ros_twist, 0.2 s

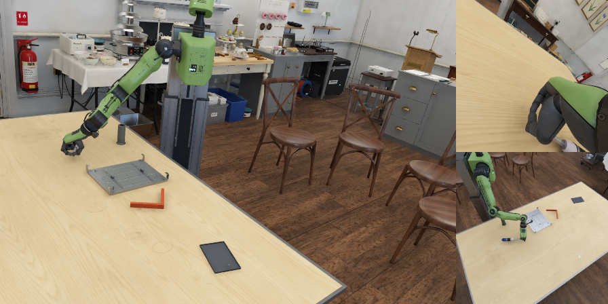R 416 -581 784, -11 -5 -99, -1 -100 5, 0, tips 17 39 106, 19 51 108, 7 44 64, -10 42 57. Base. Camera 2199 -368 1657, -88 26 -40, 22 96 15

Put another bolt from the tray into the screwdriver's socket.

twist: {linear: {x: -0.014, y: 0.009, z: -0.040}, angular: {x: 0.02, y: 0.00, z: 0.00}}
gripper: {position: 0.000}
thumb: {thumb_x: 0.000, thumb_y: 0.000, thumb_z: 0.000}
index: {index_x: 0.000, index_y: 0.000, index_z: 0.000}
middle: {middle_x: 0.000, middle_y: 0.000, middle_z: 0.000}
ring: {ring_x: 0.000, ring_y: 0.000, ring_z: 0.000}
cmd_vel: {linear: {x: 0.000, y: 0.000}, angular: {z: 0.00}}
